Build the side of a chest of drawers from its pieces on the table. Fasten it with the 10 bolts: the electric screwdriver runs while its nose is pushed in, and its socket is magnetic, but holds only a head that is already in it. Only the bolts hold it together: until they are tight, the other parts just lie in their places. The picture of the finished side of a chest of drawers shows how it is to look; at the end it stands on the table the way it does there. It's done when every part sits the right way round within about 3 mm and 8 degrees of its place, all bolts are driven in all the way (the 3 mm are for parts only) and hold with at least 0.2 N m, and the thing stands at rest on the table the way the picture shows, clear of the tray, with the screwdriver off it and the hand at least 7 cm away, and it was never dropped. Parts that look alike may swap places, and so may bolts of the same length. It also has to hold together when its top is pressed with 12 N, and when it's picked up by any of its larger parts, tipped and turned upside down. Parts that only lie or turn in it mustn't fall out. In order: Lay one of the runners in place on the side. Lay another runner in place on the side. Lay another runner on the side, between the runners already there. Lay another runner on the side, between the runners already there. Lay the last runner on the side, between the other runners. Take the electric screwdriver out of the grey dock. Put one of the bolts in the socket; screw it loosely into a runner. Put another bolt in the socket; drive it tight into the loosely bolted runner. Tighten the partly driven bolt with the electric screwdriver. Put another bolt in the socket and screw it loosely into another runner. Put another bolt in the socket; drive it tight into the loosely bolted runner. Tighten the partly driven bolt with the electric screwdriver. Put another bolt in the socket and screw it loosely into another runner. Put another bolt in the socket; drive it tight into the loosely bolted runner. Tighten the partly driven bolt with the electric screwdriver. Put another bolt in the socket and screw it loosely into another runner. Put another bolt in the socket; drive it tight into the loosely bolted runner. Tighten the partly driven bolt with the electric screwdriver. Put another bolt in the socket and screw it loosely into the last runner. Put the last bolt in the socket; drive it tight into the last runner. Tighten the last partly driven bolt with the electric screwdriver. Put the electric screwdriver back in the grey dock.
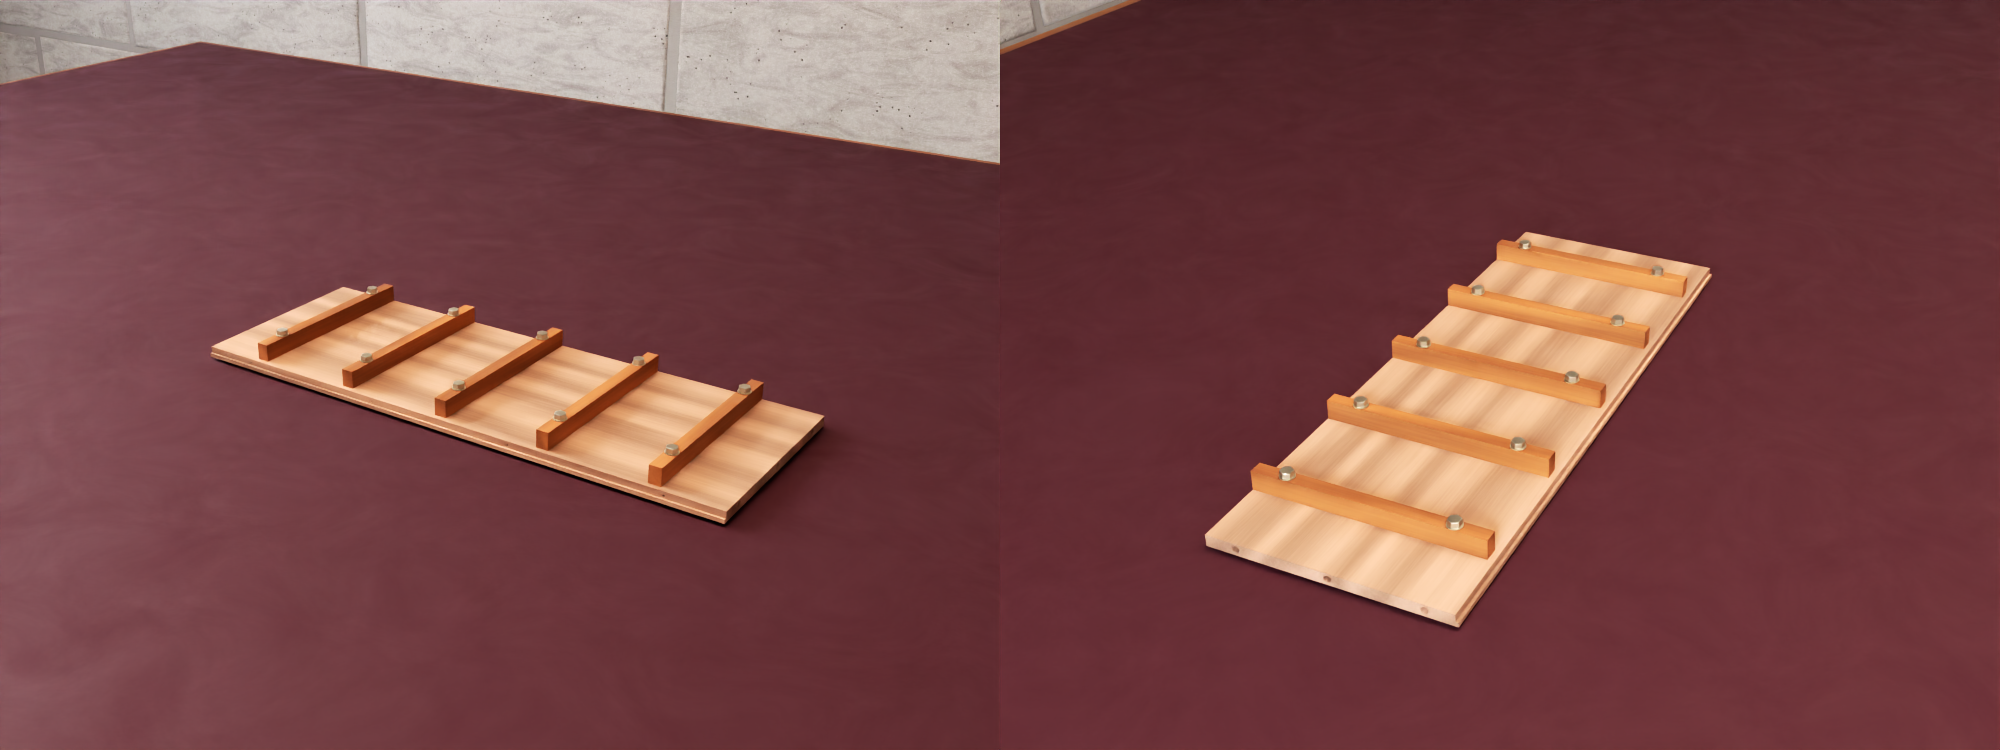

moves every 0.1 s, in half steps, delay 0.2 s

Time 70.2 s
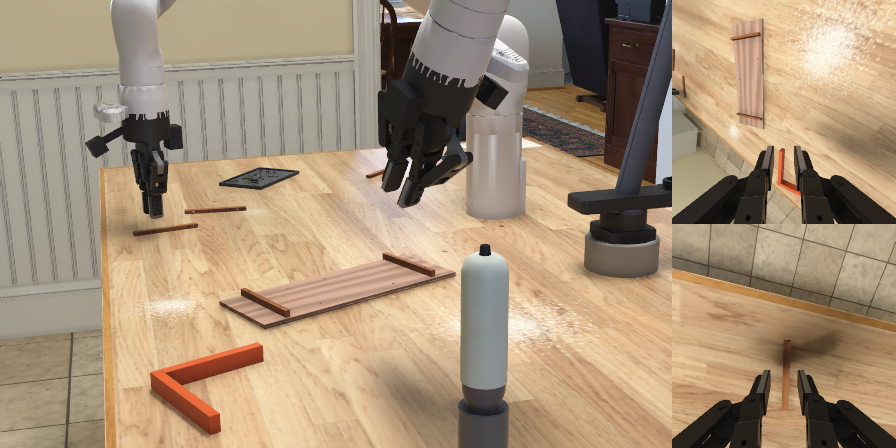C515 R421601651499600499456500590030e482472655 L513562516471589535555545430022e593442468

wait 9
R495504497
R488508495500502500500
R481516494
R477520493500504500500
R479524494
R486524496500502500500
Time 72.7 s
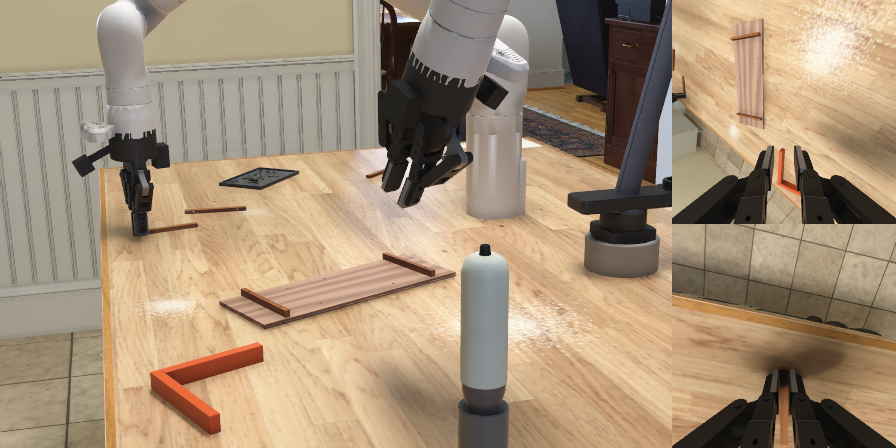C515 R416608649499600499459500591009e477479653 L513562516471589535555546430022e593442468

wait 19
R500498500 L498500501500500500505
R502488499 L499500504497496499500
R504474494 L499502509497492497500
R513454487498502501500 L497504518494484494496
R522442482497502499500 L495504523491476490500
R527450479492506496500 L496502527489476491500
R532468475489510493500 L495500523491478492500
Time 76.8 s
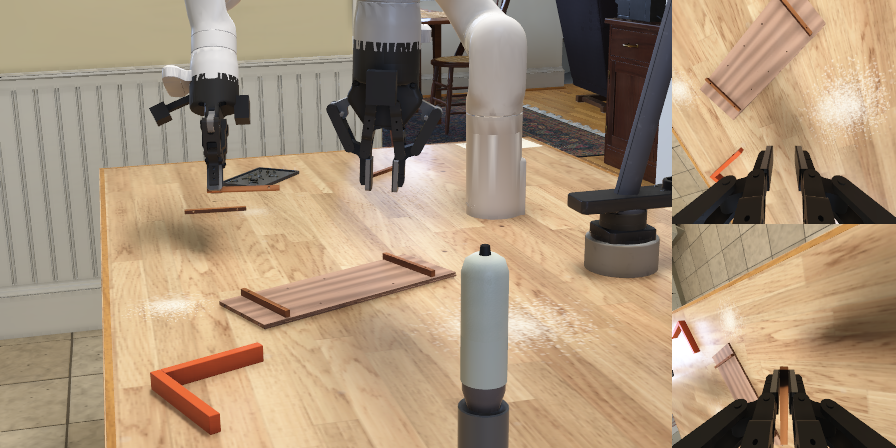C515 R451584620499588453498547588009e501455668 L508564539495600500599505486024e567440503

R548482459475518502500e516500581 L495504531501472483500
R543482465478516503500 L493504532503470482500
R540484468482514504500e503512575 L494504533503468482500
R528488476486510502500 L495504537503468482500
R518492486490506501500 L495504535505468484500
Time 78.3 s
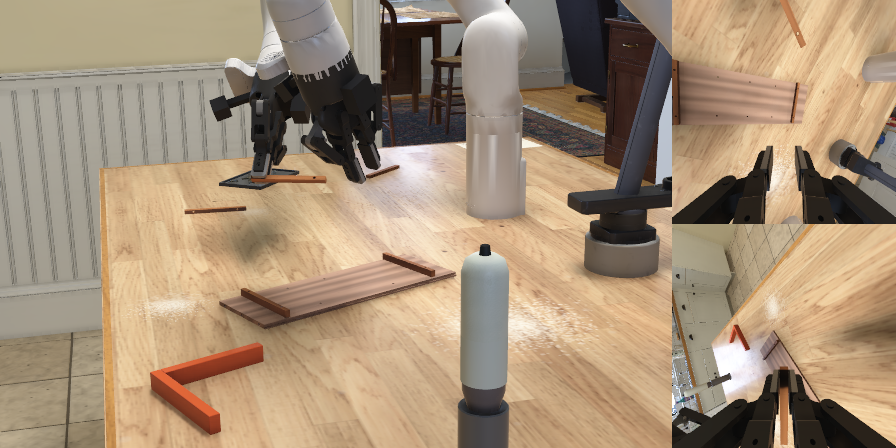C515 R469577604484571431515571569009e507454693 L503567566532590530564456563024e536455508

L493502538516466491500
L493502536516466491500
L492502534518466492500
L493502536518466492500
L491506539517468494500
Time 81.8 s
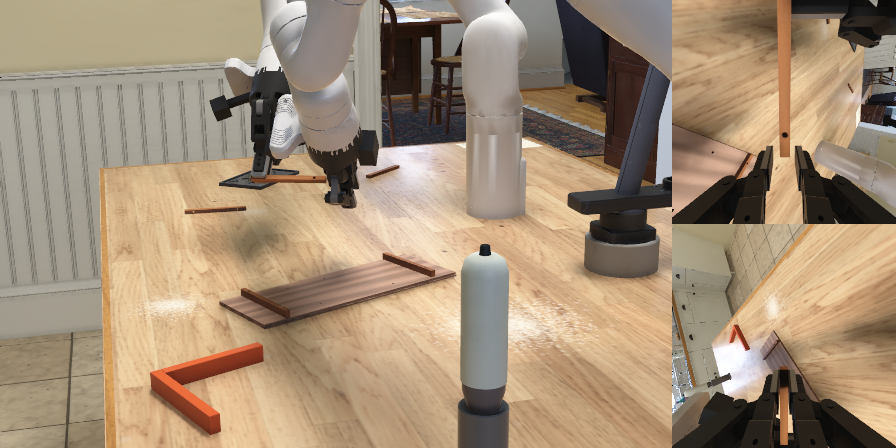C515 R469577604484571431515571569009e507454693 L499584599516571569515429569024e521469506

L458482495
L452482495
L448484494
L450484495
L453486496
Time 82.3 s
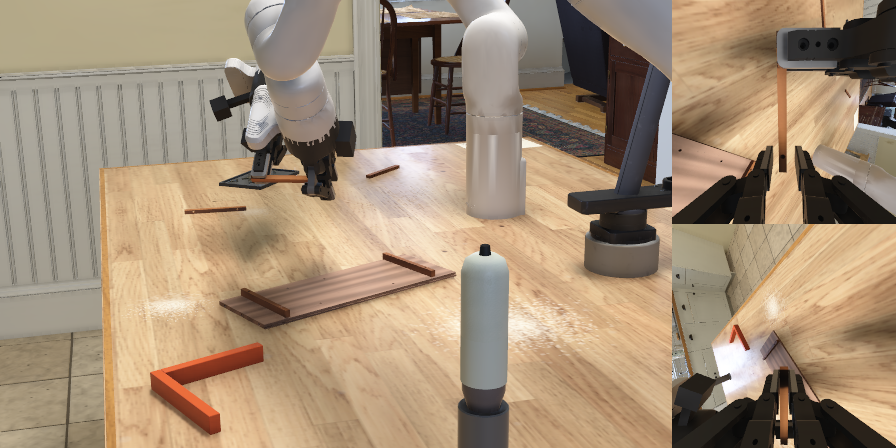C515 R469577604484571431515571569009e507454693 L491581598515571569515429569024e521469506

L461490498
L470494499
L480494498
L489496499
hold
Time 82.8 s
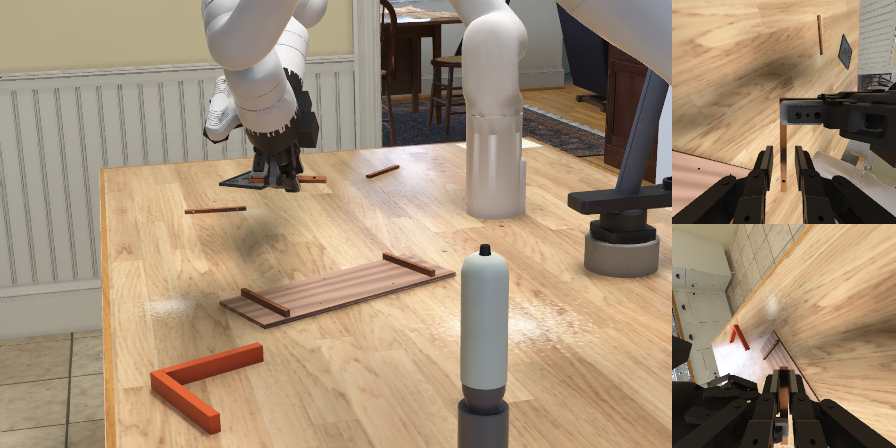C515 R469577604484571431515571569009e507454693 L478577597516571569515429569024e518472508

hold
L500500500500500500476
hold
hold
hold
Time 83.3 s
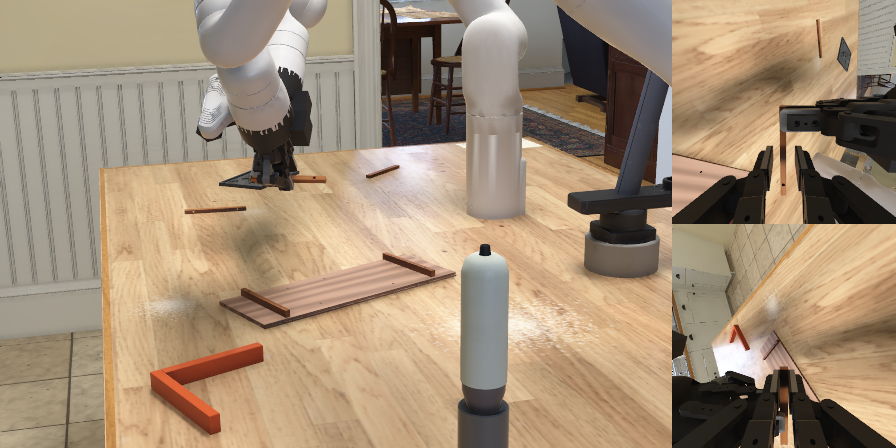C515 R469577604484571431515571569009e507454693 L477577597516571569515429569022e518472508

hold
R502500499
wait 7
R500500500500500500514
R500500500500500500513
hold
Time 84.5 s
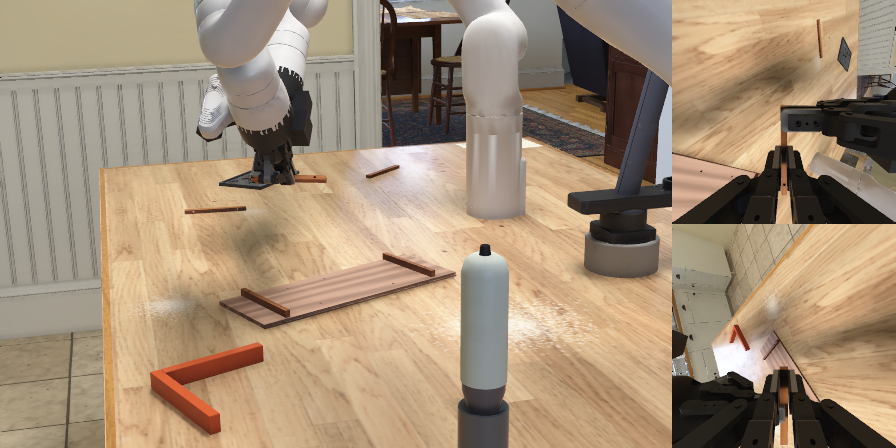C515 R469577604483571431515571569009e507454693 L477577597516571569514429569005e518472508

hold
hold
hold
R501498502
R503492510
R502482520
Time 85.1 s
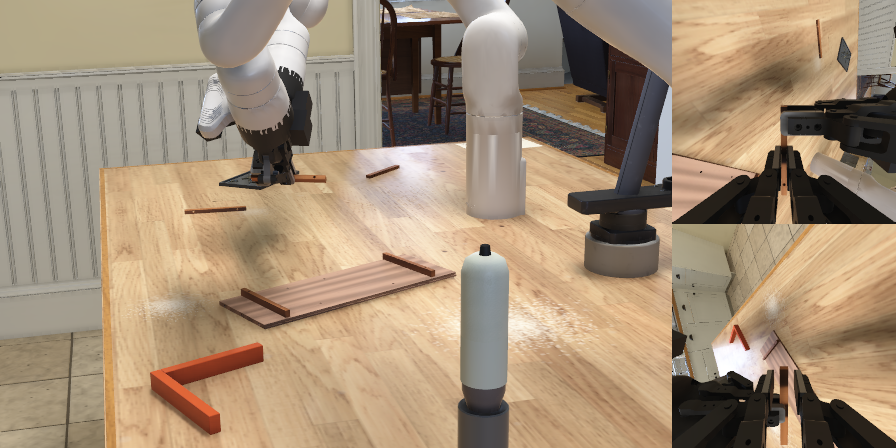C515 R470577604483571431515571569022e507454693 L477577597516571569515429569005e518472508

R502468539 L500496494
R501462554504498499500 L503494489496504501500
R491478564511494496500e548466455 L506494481492508502500
R480498568520492496508e522478445 L513498481488512502500
R471512572523490494500e500490448 L521506481482514504500
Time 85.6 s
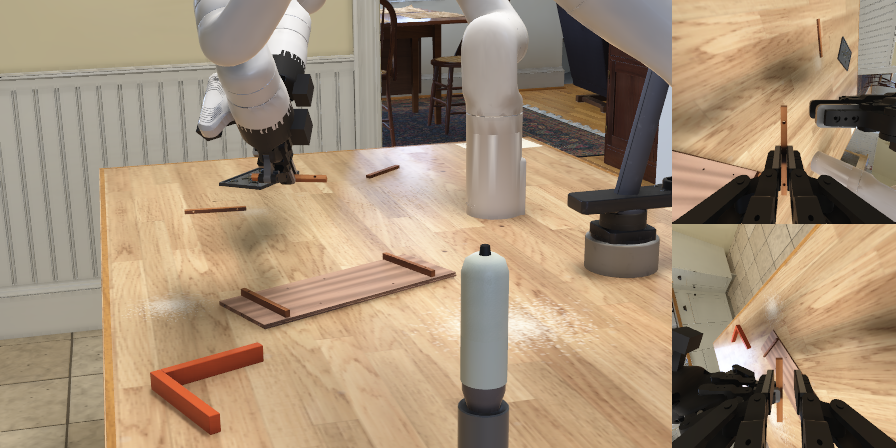C515 R470571612483571432515570570022e517448691 L477576595516571568516430570005e518471508

R466522576528488495500 L529514484479520507500
R459528583532486496500 L534522487478524509500
R459532587534486495500 L536522486476524510500
R458534589537486497500 L537522486474524511500
R456536590537484497500 L537524484475524512500
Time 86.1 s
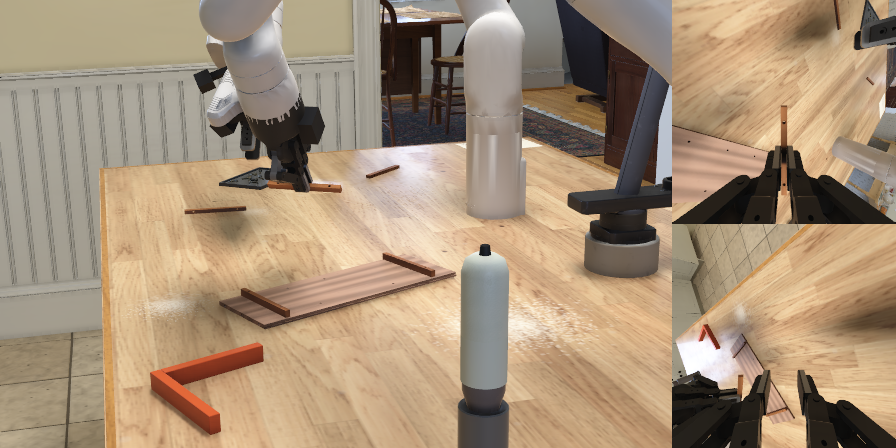C515 R463574632492585448510553584030e518446680 L483578591522582553530442576005e522468515

R455534588535484499500 L534526483475526514500
R456534590535486499500 L535524484476526516500
R454532586536486501500 L536524486476524516500
R454534586536486501500 L536524486478524518500
R457540581530488503500 L534524487478524518500
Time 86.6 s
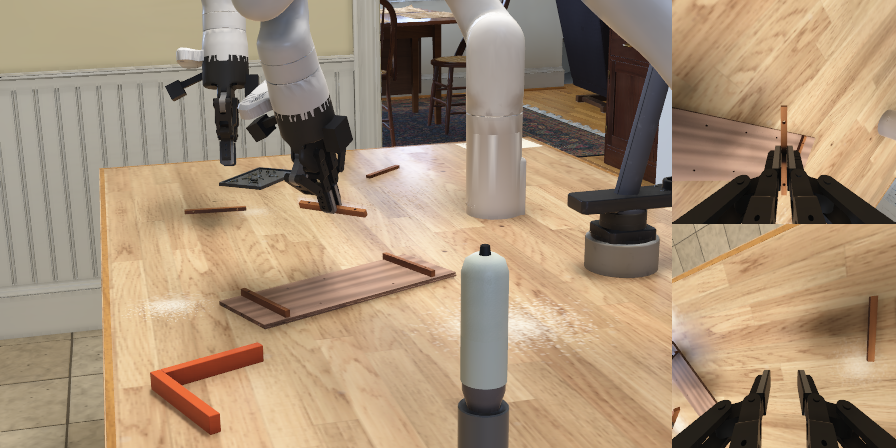C515 R451583656499597476498524597030e507451674 L493585587521594529553465577005e529464527

R463550573522492503500 L536524486479526519500
R469556559515494501500 L534524487481524521500
R476556543 L531528486483522518500
R481544531 L525534488488518514500
R490528520 L517538493493512511500
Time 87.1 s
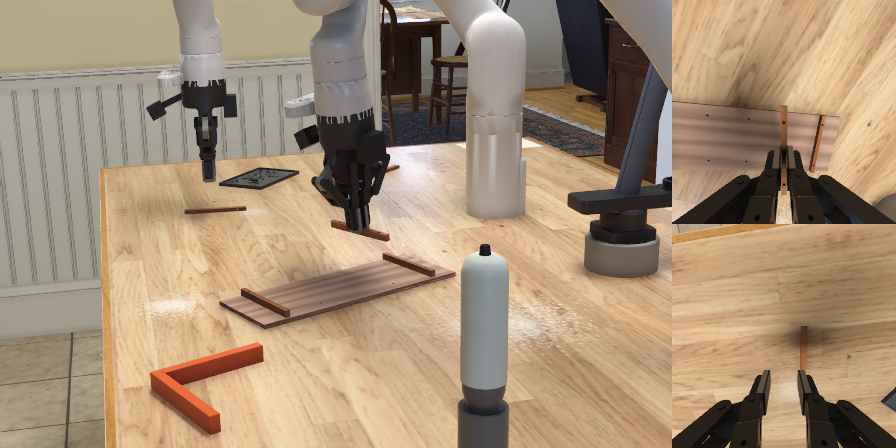C515 R441594676499600498489502599030e495458671 L502591584508599507574489567005e539459538

R494514508 L510536497496506506500
L504526499
R500502500 L502514499
hold
hold
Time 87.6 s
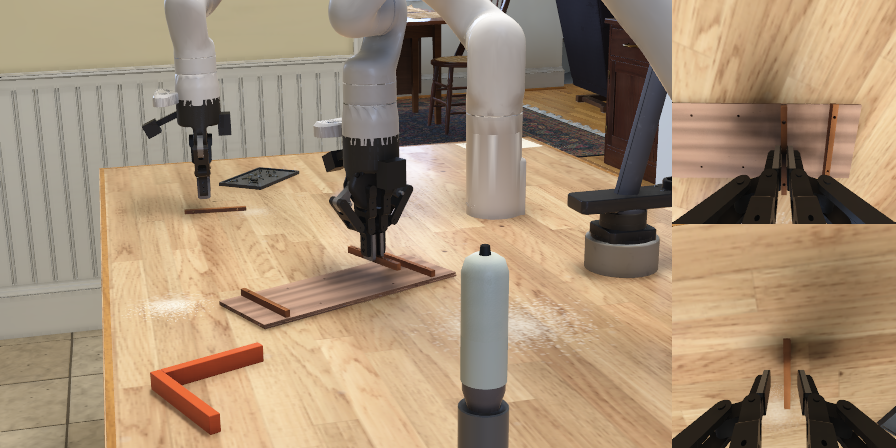C515 R438601681499600499489501599030e490463674 L506599582501600500580500559005e542460545

hold
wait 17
L500502500
L502504499500502500500
L502506499
L502510499
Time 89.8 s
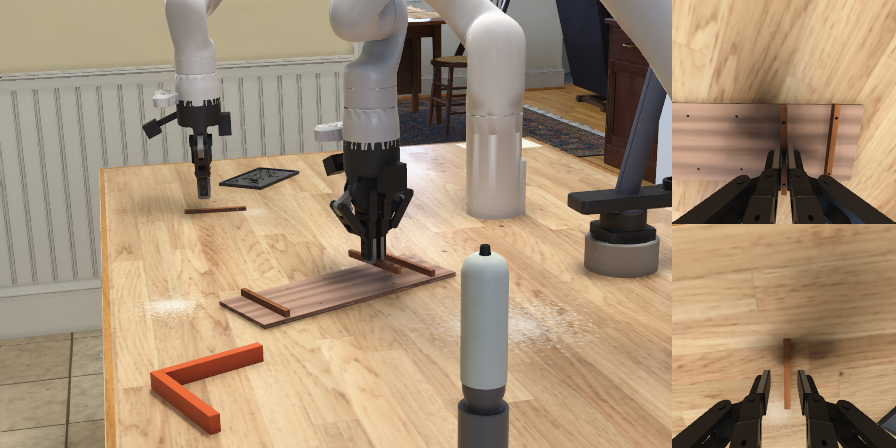C515 R438601681499600499489500599030e490463674 L506600582501600500580500559005e541461545

L501514497
L503516497
L502512499
L500508500
L500506500
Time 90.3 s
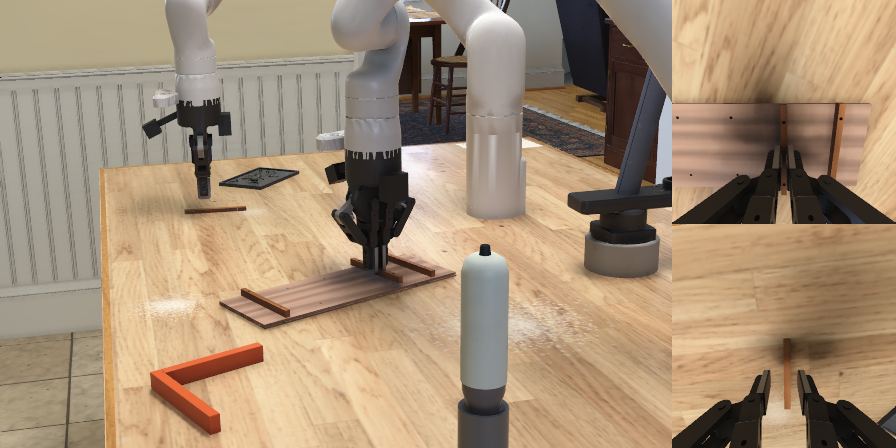C515 R438601681499600499489500599030e490463674 L507604582501600500581500559005e540462546

L500506500
L500506500500502500514
L500506500500502500511
hold
hold
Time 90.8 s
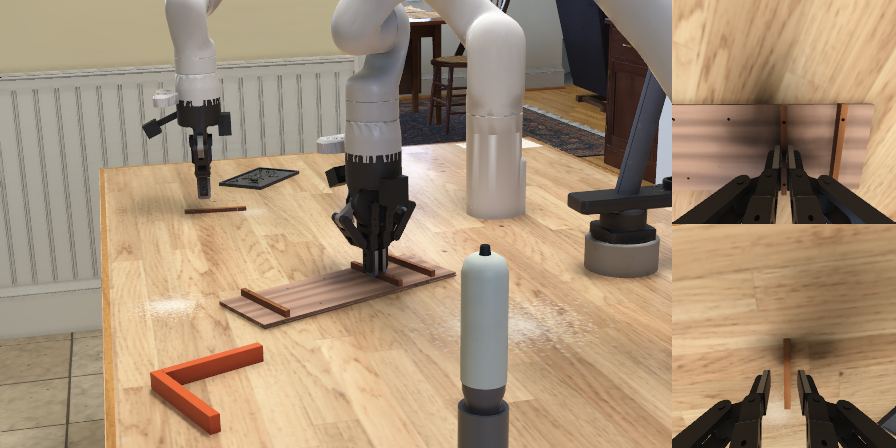C515 R438601681499600499489500599030e490463674 L507605582501600500581500558006e539463547

hold
hold
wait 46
R496504499
R489508499
R479514500500498500500
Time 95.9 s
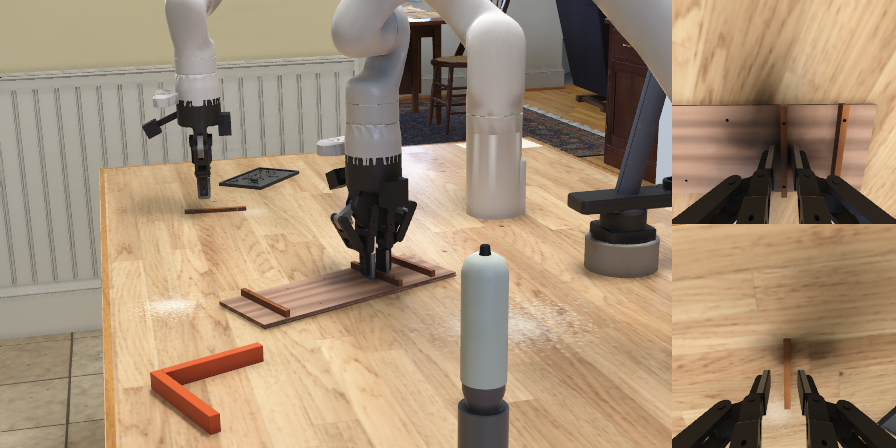C515 R438601681499600499489500599030e490463674 L507605582501600500581500558017e539463547

R473518500
R477524501
R485524501
R492518501
R498512501
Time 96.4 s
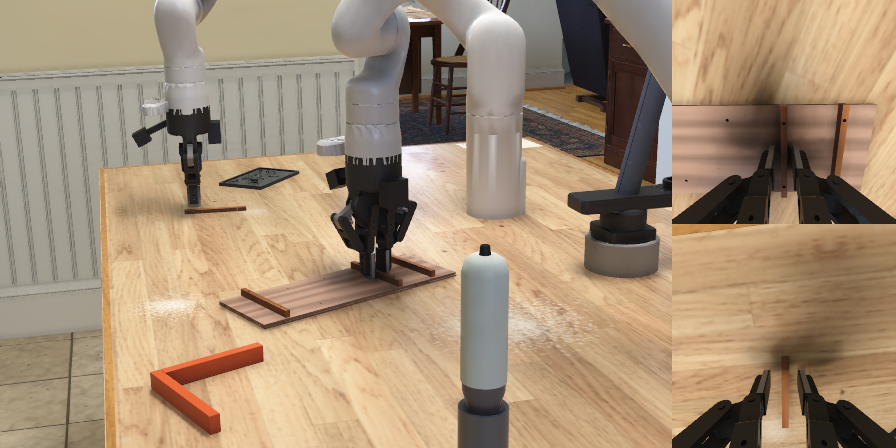C515 R434605681499600499488500599030e486468674 L507605582501600500581500558017e539463547

R500506500
hold
R500500500
R500500500500498500470
hold
hold
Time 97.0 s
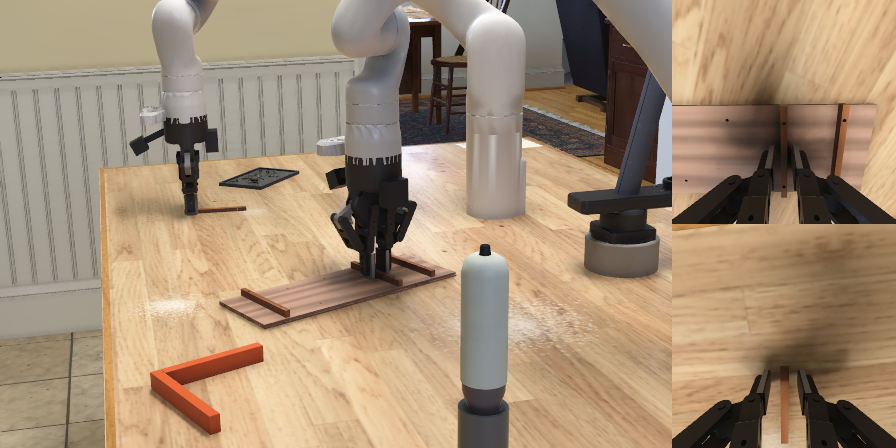C515 R432608681499600499488500599030e484470674 L507605582501600500581500558017e539463547

hold
hold
hold
hold
hold
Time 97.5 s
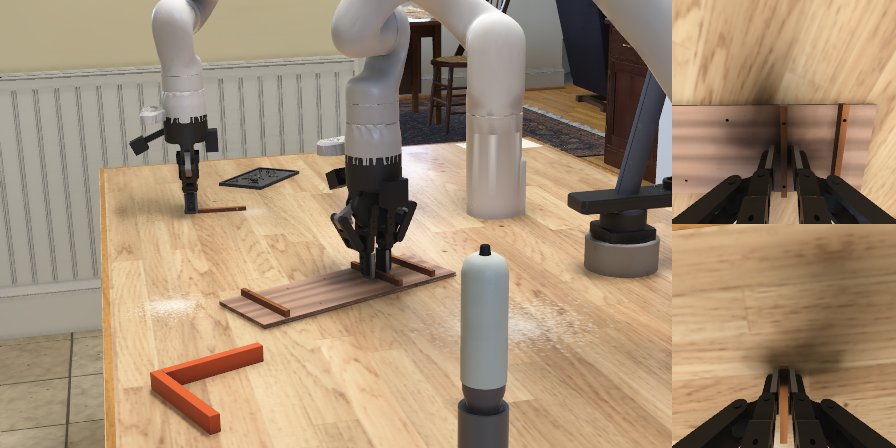C515 R432608681499600499487500599009e484470674 L507605582501600500581500558017e539463547

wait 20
R501492497 L500492500
R503482495 L500480500
R506460486 L498462501502496499500
R511444475497502499500 L498450501504492494500e517476475
R519440456491504499500 L496448501509488489500
R531452440484508497500 L494458502512482484507
